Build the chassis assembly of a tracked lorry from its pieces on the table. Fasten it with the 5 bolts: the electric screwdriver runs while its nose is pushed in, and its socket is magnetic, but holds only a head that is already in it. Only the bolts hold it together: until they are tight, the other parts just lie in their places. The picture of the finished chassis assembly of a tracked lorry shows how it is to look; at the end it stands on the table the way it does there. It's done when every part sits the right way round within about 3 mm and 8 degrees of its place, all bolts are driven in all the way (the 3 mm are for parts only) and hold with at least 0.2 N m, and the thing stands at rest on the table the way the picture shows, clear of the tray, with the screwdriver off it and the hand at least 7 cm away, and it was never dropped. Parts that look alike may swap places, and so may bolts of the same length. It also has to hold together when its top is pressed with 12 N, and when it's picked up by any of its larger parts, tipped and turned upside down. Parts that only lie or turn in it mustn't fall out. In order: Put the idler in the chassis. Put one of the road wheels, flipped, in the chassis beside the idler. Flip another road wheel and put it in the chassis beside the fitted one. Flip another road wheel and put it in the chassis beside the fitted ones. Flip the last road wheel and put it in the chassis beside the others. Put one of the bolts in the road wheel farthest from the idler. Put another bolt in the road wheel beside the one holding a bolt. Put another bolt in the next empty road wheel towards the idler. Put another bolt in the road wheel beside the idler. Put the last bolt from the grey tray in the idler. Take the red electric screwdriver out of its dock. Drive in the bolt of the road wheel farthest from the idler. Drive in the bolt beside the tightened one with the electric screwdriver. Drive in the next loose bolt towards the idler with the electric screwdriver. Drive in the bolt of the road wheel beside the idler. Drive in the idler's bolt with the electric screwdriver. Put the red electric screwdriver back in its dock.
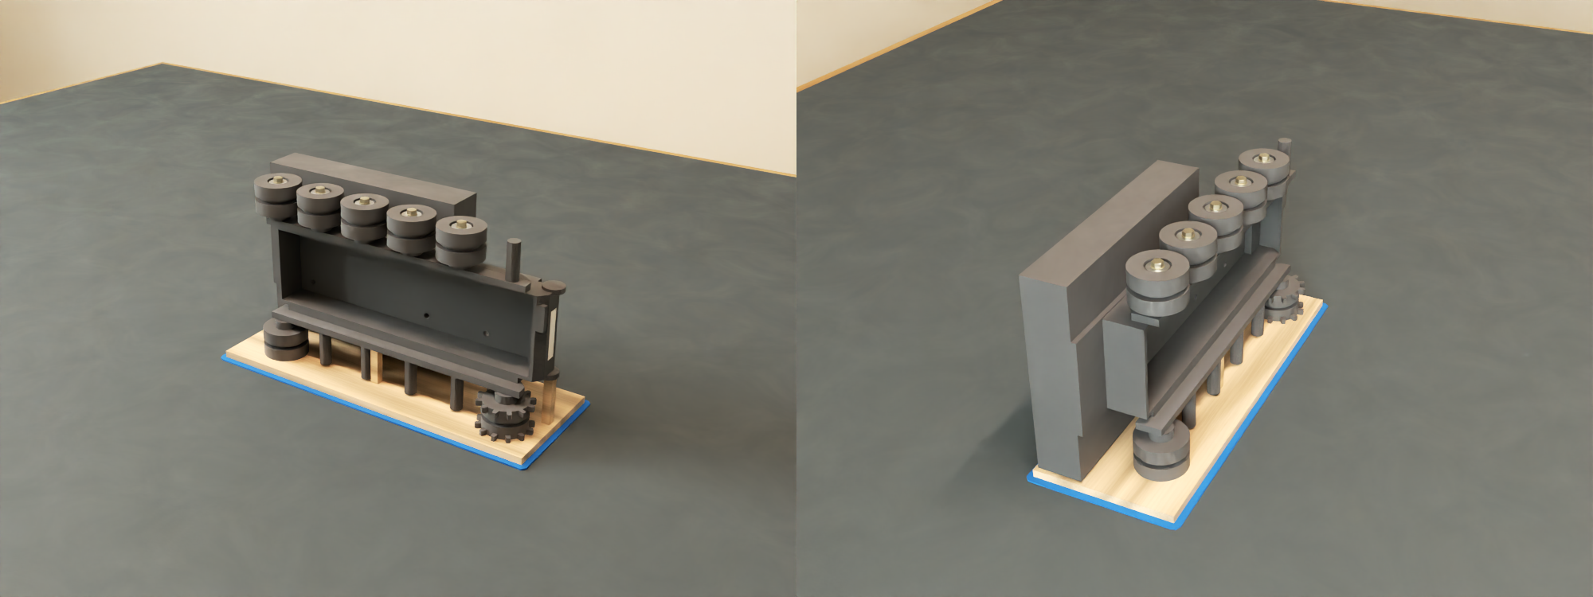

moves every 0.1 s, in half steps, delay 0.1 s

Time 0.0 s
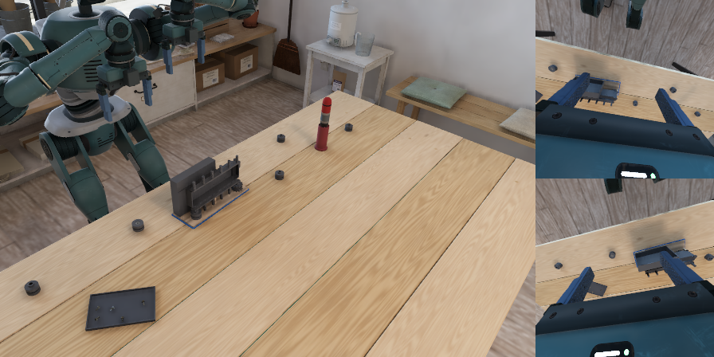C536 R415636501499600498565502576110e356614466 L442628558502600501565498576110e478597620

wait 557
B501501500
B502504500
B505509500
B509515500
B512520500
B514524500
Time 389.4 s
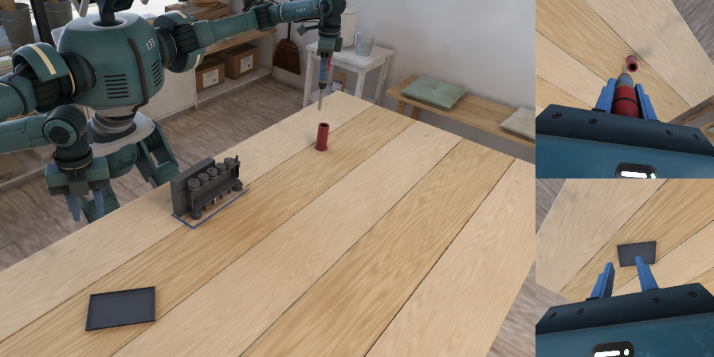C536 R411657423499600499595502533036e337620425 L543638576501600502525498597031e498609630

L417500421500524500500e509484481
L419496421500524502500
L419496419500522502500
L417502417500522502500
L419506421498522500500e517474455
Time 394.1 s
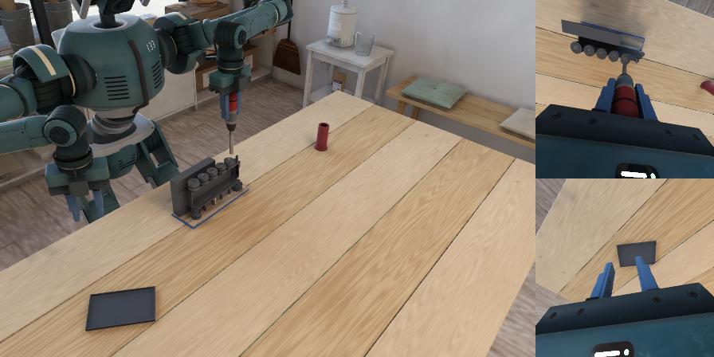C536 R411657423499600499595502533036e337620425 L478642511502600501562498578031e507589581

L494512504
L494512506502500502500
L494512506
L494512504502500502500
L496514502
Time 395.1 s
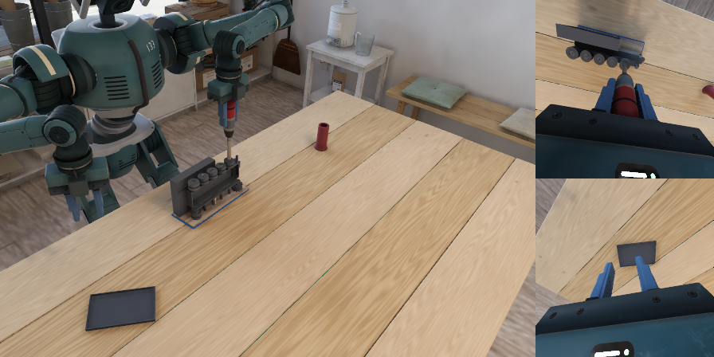C536 R410657423499600499595502533036e337620425 L477648512501600503562497578031e508592581

L500502504
L502502506
hold
L500502504
R500500500 L498502500
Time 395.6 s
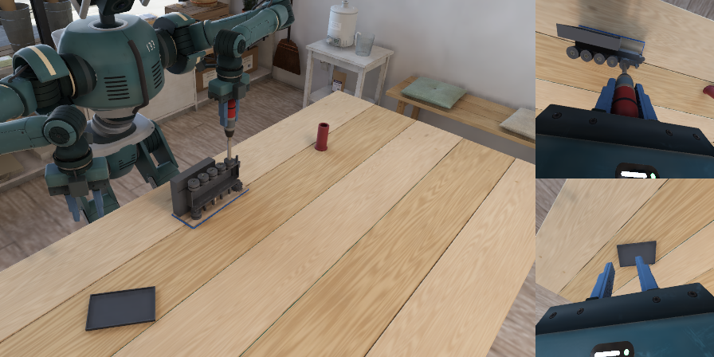C536 R410657423499600499595502533036e337620425 L477647512500600502562498578031e508592582

L496502498
L496504496
L494502496
hold
hold
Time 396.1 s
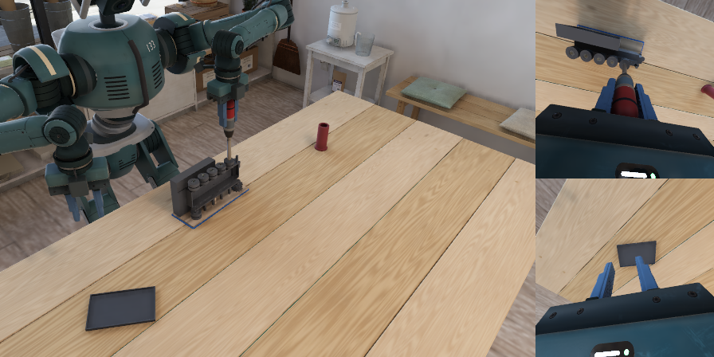C536 R411657423499600499595502533036e337620425 L476647512502600504562496578031e508592579

hold
hold
hold
hold
Le531620478
hold
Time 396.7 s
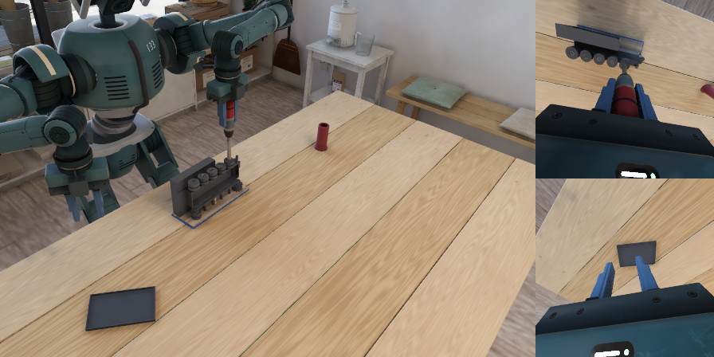C536 R410657423499600499595502533036e337620425 L476647512502600504562496578031e508592579

hold
hold
hold
hold
hold
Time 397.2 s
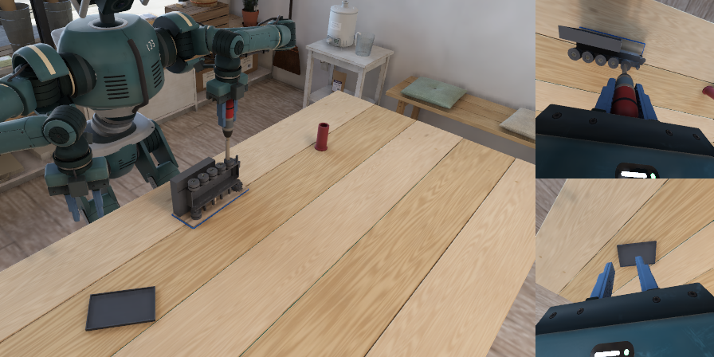C536 R410657423499600499595502533036e337620425 L476647512500600503562497578031e511607577

hold
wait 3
L502502500
L506502502
L508502505
L508502507
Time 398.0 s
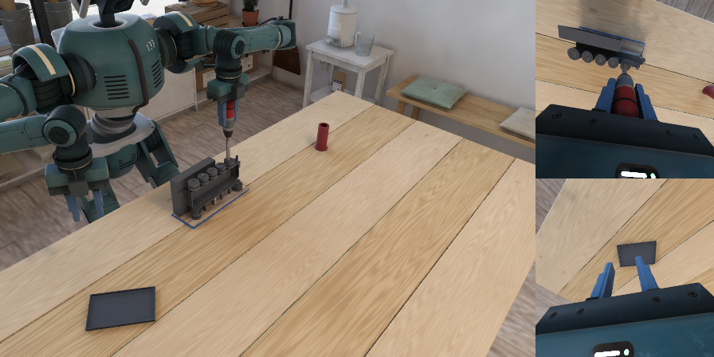C536 R410657423499600499595502533036e337620425 L477647512500600503562497578031e511607577

hold
hold
L502500502
hold
hold
hold
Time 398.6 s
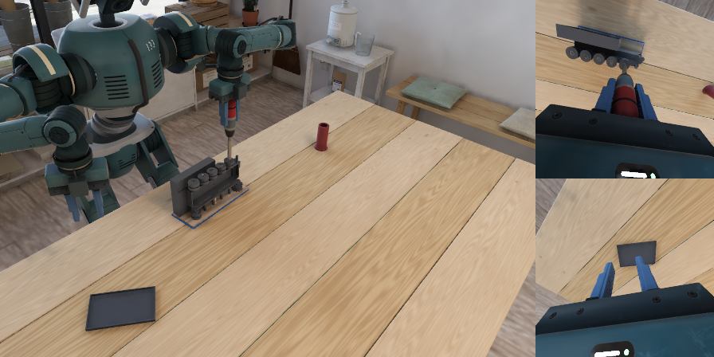C536 R410657423499600499595502533036e337620425 L477647513500600503562498578031e512607578

hold
Le502524492
Re500500500
hold
hold
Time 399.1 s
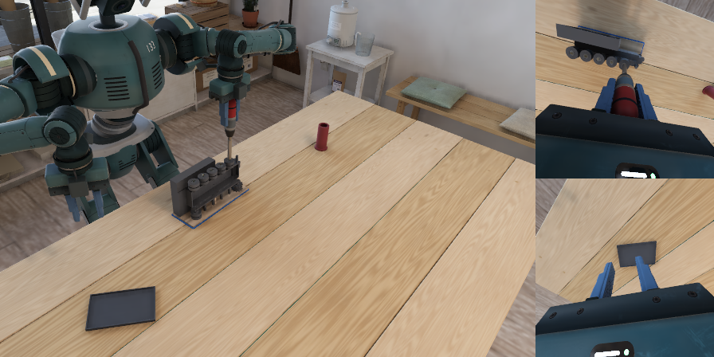C536 R411656423499600499595502533036e337619425 L477647513500600503562498578031e512610578

hold
hold
hold
hold
hold
hold
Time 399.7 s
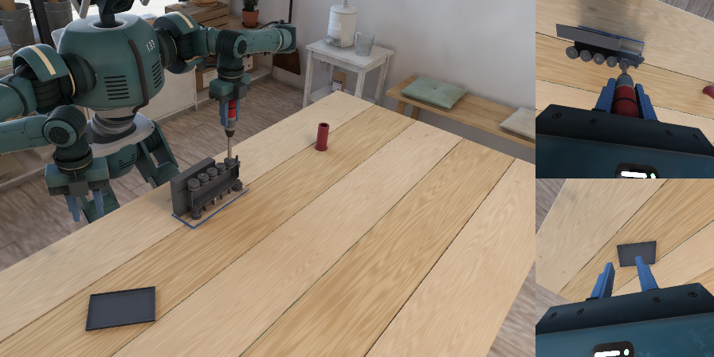C536 R410657423499600499595502533036e337620425 L477647513500600503562498578031e512610578

hold
L498502500
L494502498502498498500
L494502496
L494502496
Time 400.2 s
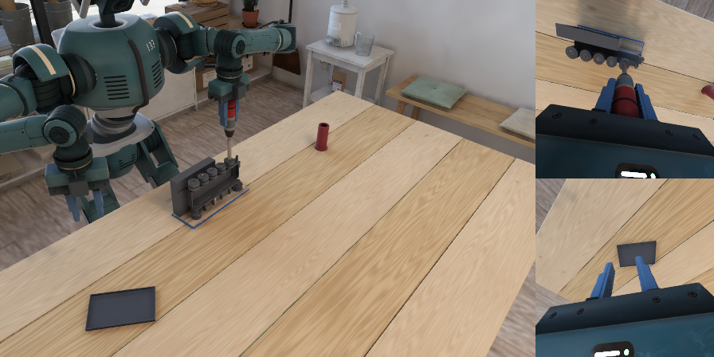C536 R410657423499600499595502533036e337620425 L477647512501600504562496579031e512609576

L496502496
hold
hold
hold
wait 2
Le502528494
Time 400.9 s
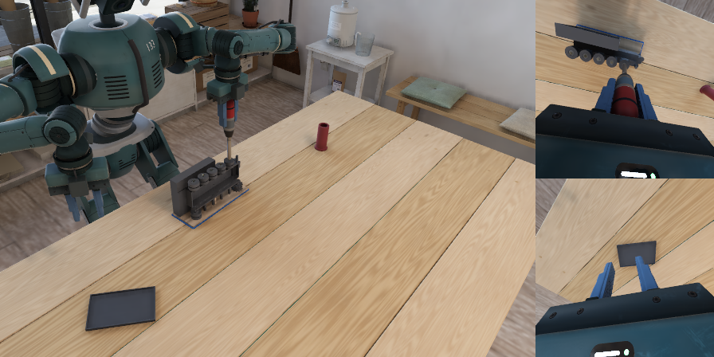C536 R410657423499600499595502533036e337620425 L477647512502600504561495579031e512609576

hold
hold
L496500498
hold
hold
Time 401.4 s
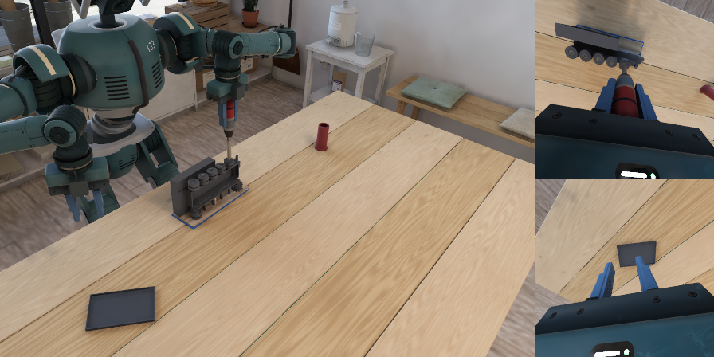C536 R410657423499600499595502533036e337620425 L476647512502600504561496579031e512612574

hold
hold
hold
hold
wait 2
L500504500
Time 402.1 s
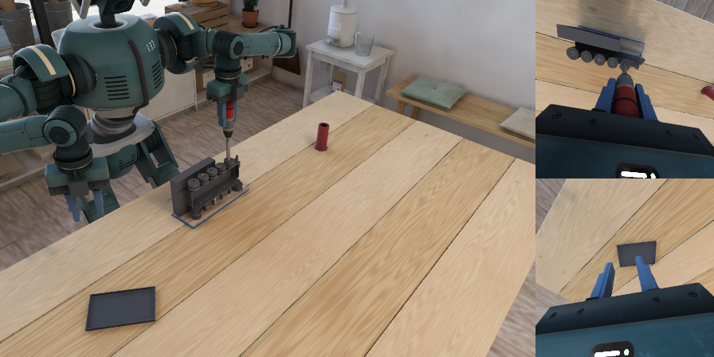C536 R410657423499600499595502533036e337620425 L476648512501600504561497579031e512612575

L502508502
L502512502
L504512502
hold
hold
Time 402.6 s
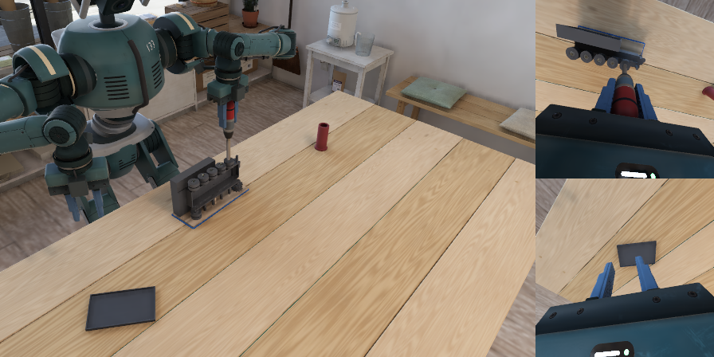C536 R410657423499600499595502533036e337620425 L476648512500600503562497579031e512613575

L502510502
hold
hold
hold
L502510502
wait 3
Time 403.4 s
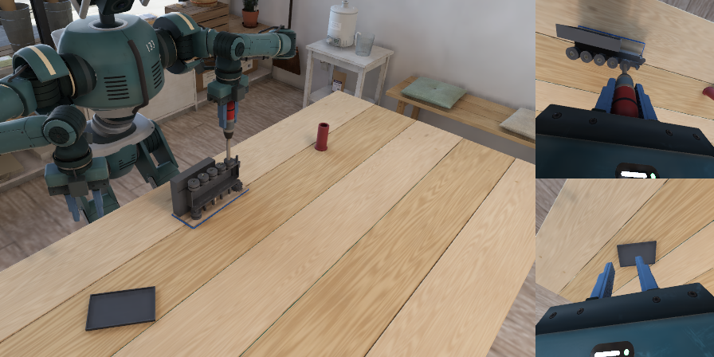C536 R410657423499600499595502533036e337620425 L476649512500600503562498579031e512613576

L502512502
hold
hold
hold
hold
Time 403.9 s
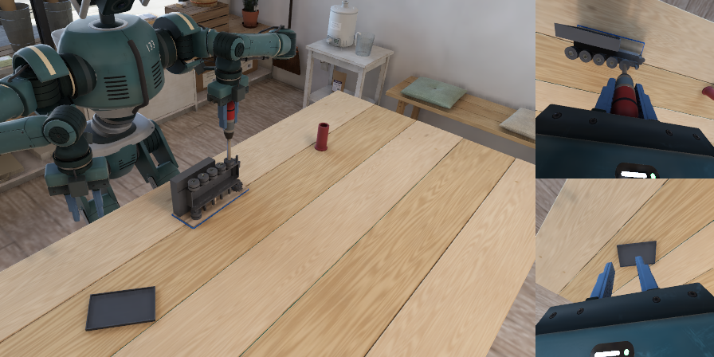C536 R410657423499600499595502533036e337620425 L477649512501600503561497579031e512613576

hold
hold
hold
hold
L502510500
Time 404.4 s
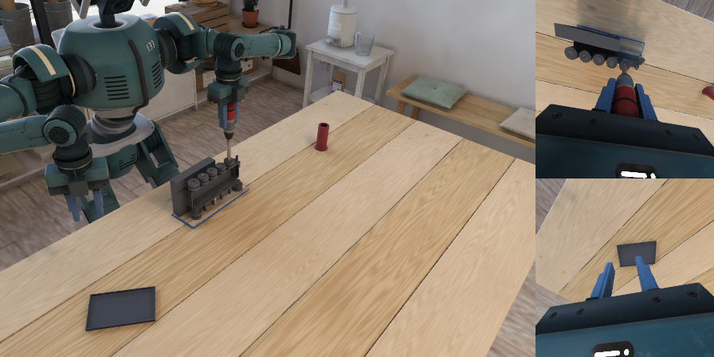C536 R410657423499600499595502533036e337620425 L477649512501600503561497579031e512613576

hold
hold
L500510500
hold
hold
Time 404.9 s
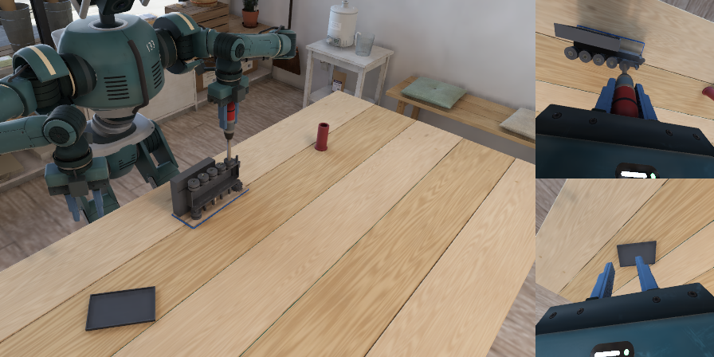C536 R410657423499600499595502533036e337620425 L477649512501600504561497579031e512613576

L500512502
hold
L502510500
L502510500
hold
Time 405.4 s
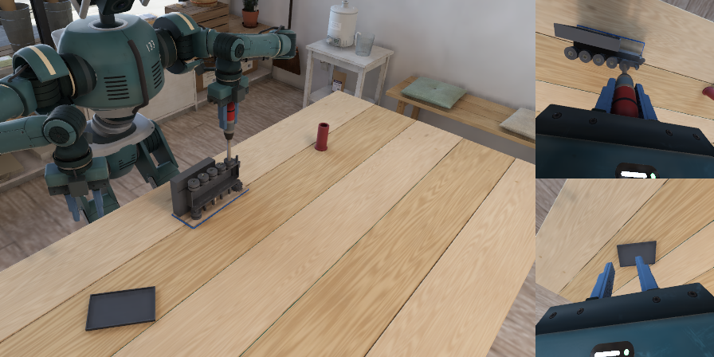C536 R410657423499600499595502533036e337620425 L477649512501600503562497579031e512613576

hold
hold
hold
L500510500
hold
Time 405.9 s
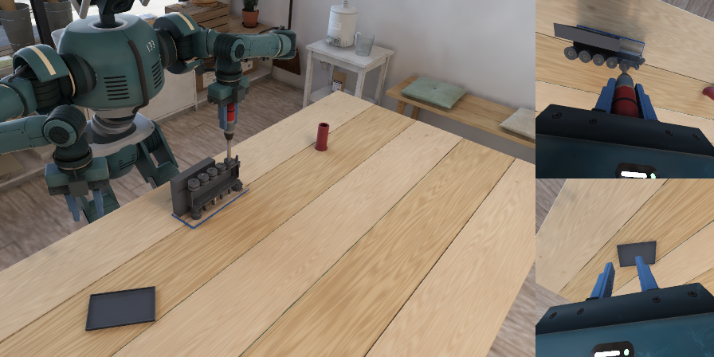C536 R410657423499600499595502533036e337620425 L477650512501600503561497579031e512614576

hold
L502510500
hold
hold
L500512500
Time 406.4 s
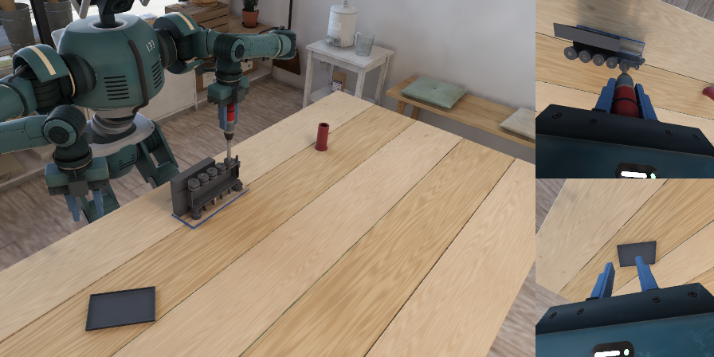C536 R410657423499600499595502533036e337620425 L477650512501600504561497579031e512614576

hold
hold
hold
hold
hold
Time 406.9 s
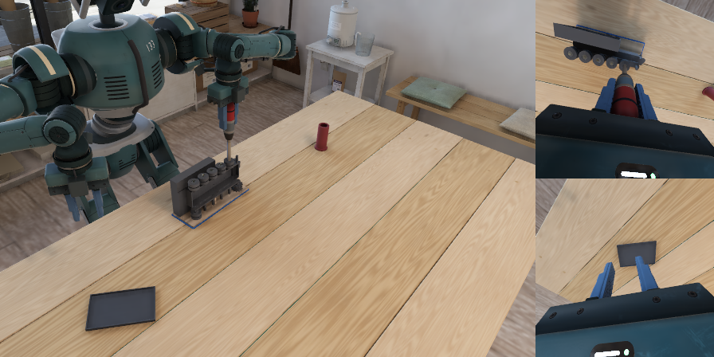C536 R410657423499600499595502533036e337620425 L477650512501600503561497579031e512614575

Le502530496
hold
hold
hold
hold
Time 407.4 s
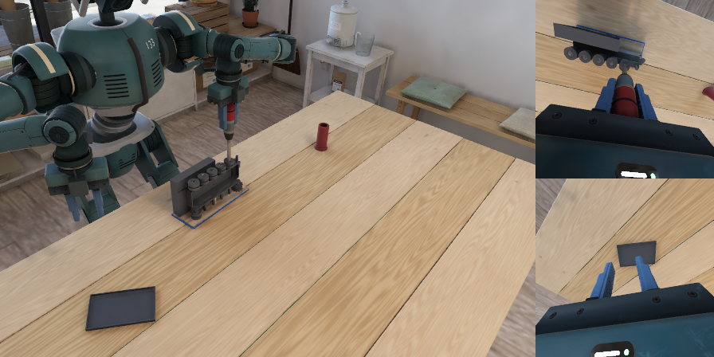C536 R410657423499600499595502533036e336619425 L477650512501600503561497579031e512616575

hold
hold
hold
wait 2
L502510500
L500498500e500490504
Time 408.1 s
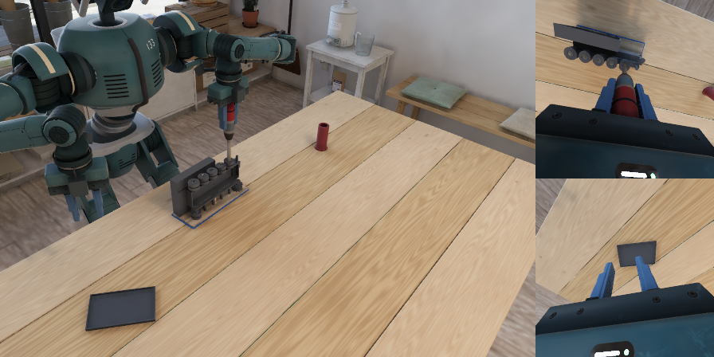C536 R410657423499600499595502533036e336619425 L477650512501600503561497579031e512617575

L500484500e500470504
Re500498500 L496470496e498454502
L492460493e494446496
L487472483e491454487
L484486473e491460479
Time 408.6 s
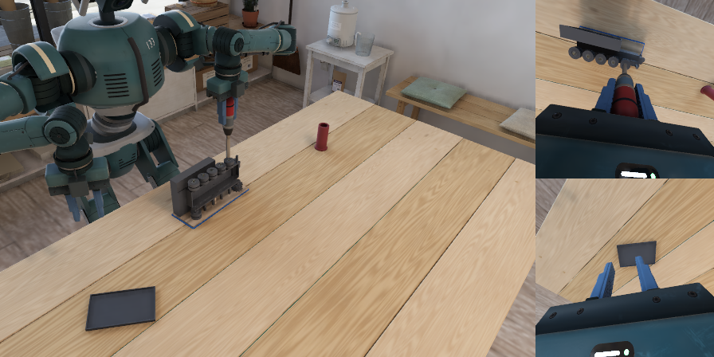C536 R410657423498600499595502533036e336619425 L476645511500600504561497579031e511608575

L482498471
L482502473
L489502481
hold
hold
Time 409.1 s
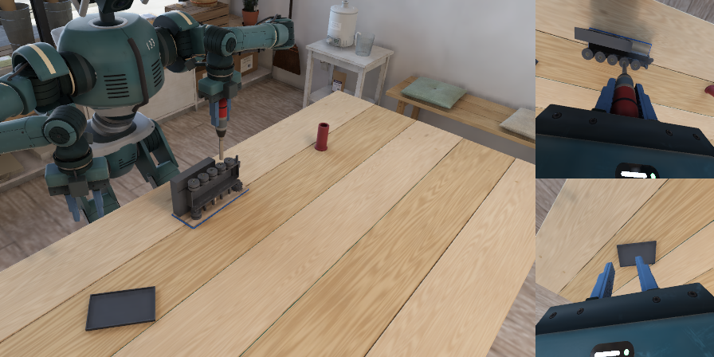C536 R410657423499600499595502533036e337619425 L472643505500600504562497579031e509603568

hold
L500498500
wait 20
L498504502
L496510504
L496514504
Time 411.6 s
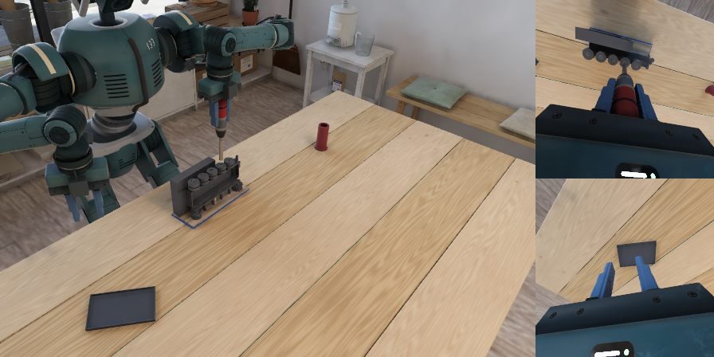C536 R410657423499600499595502533036e336619425 L472644505500600504562497579031e509603568

L496514502
L498514502
L500512500
L500508500
L500508500
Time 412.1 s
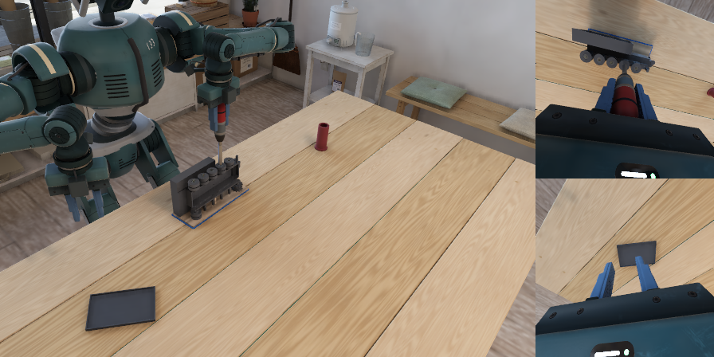C536 R410657423499600499595502533036e336619425 L471647505501600503561497579031e510605568

L502504502
L504502504
hold
L500502502
L498502500
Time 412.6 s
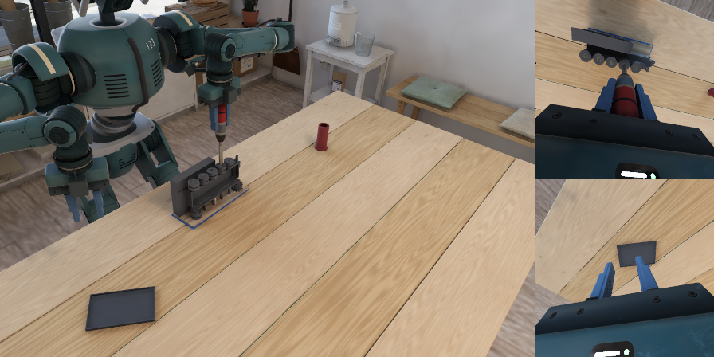C536 R410657423499600499595502533036e336619425 L472647506500600503561498579031e510606569

L496502496
L494502494
L494502494
hold
hold
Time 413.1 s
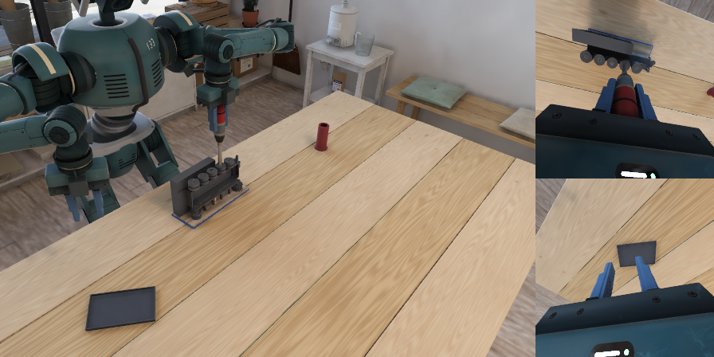C536 R410657423499600499595502533036e336619425 L471648505501600504561496579031e510605567

hold
hold
hold
hold
Le503556488
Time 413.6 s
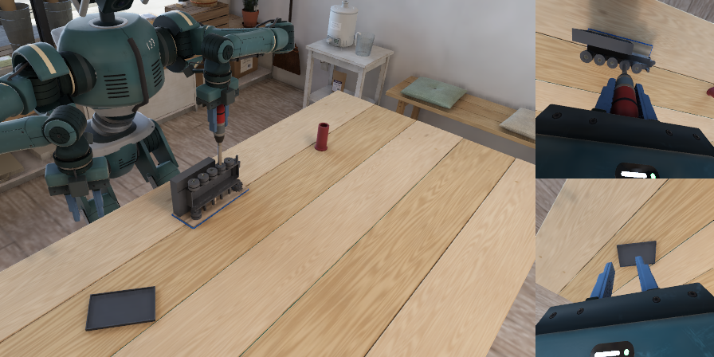C536 R410657423499600499595502533036e336619425 L471648505501600504561496579031e510605567

hold
L500500498
hold
hold
hold
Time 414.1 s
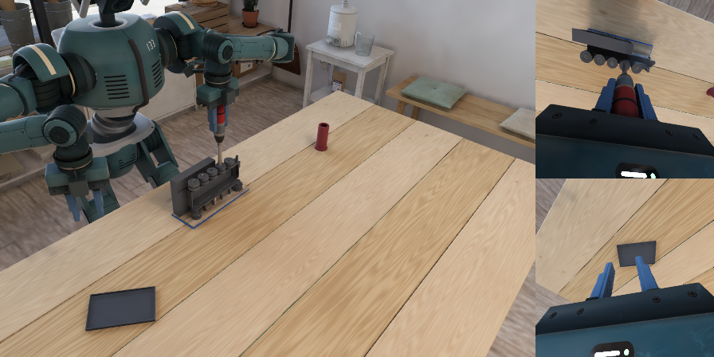C536 R410657423499600499595502533036e337620425 L471648505501600504561496579031e510612565

hold
hold
hold
hold
hold
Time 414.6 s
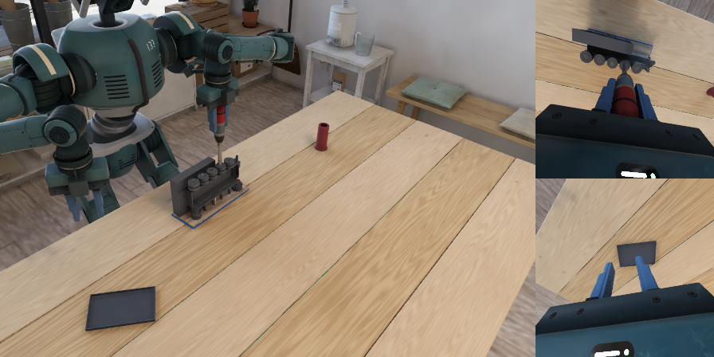C536 R410657423499600499595502533036e337620425 L471648505501600504561496579031e510612565

hold
hold
L500506500
L502510500
L502510500
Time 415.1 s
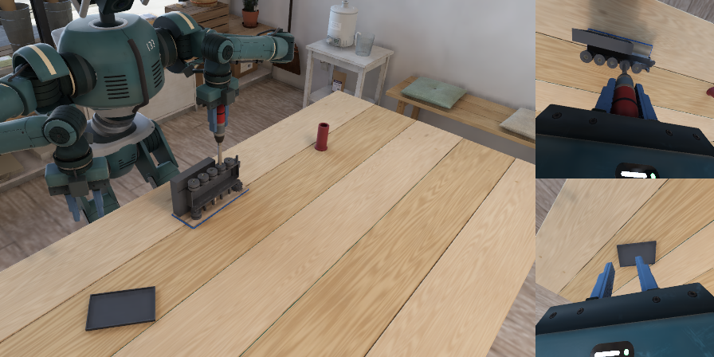C536 R410657423499600499595502533036e337620425 L471648505501600504561496579031e510612566

L502510500
hold
hold
L500508500
hold
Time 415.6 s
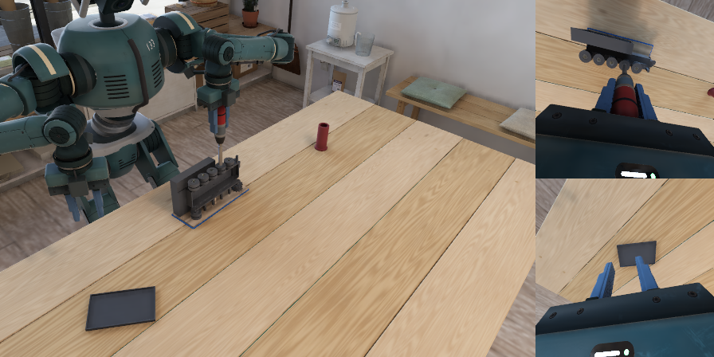C536 R410657423499600499595502533036e337620425 L471649505501600504562496579031e510613566

L500510500
hold
hold
L500508500
L500510500
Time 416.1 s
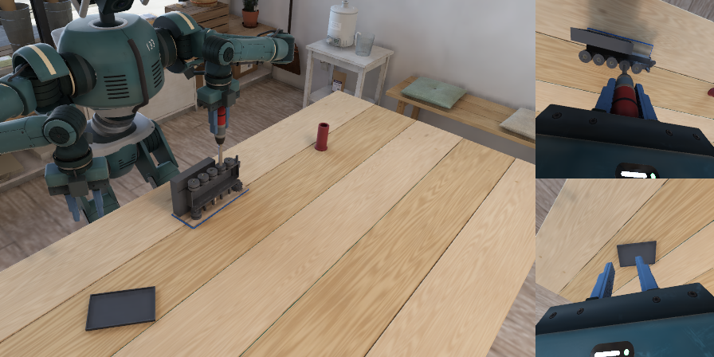C536 R410657423499600499595502533036e337620425 L471649505501600504561496579031e510613566

hold
hold
hold
L500510500
hold
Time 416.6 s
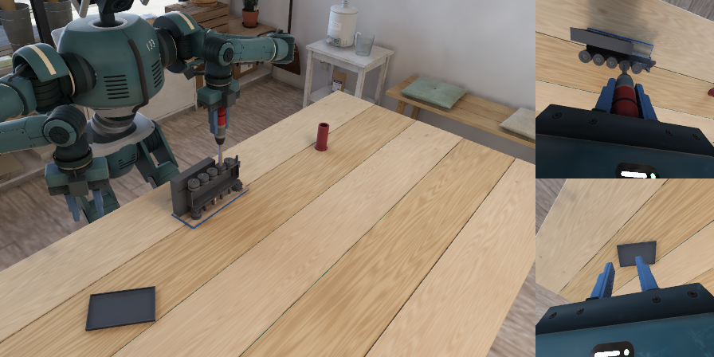C536 R410657423499600499595502533036e337620425 L471649505501600504561496579031e510613566

hold
hold
hold
L500510500
hold
